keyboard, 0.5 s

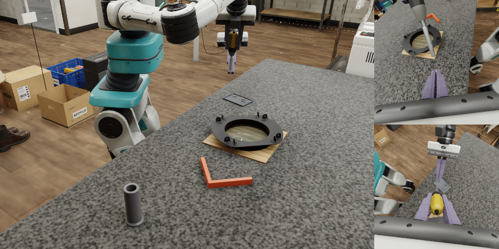R 168 349 1210, 5 87 50, 99 0 -11, 29. L 184 491 1329, -7 75 -66, -98 7 19, 3. Base. Camera 1400, 0 49 87, 100 0 0

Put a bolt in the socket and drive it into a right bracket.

R> x10 L> a6 r3 s23 k5 q5 j5 x3
